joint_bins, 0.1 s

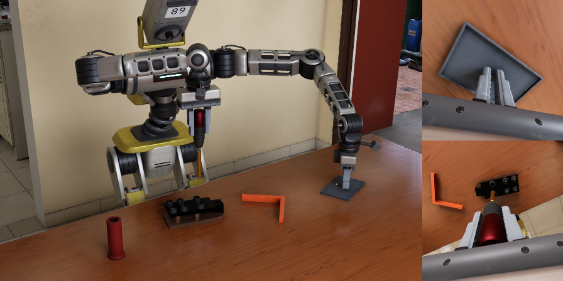R joints 112 19 -92 84 -70 97 72, 452 -48 288, 0 0 -100, -11 -99 0, 32. L joints 96 62 -124 74 -79 64 62, 464 461 19, 0 0 -100, 81 -59 0, 9. Torso joints 353. Base. Camera 1903 -668 916, -84 38 -39, 41 91 0

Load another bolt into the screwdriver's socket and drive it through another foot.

128 128 128 128 128 128 128 50 130 128 129 128 128 130 128 15 128 128 128 128
